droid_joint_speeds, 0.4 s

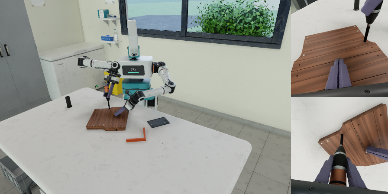R joints 118 34 -97 123 -95 99 -65, 448 -172 157, 47 -27 -84, 50 87 0, 36. L joints 74 21 -74 73 -71 59 -51, 548 -73 49, 0 -77 -64, -100 0 0, 2. Torso joints 205. Base. Camera 1914 384 875, -89 -14 -44, -14 99 -4

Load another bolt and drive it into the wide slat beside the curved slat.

[0.00, 0.00, 0.00, 0.00, 0.00, 0.00, 0.00, 1.00, -0.02, -0.01, 0.00, -0.01, -0.01, -0.01, -0.02, 0.98, 0.000, 0.000, 0.000, 0.000]
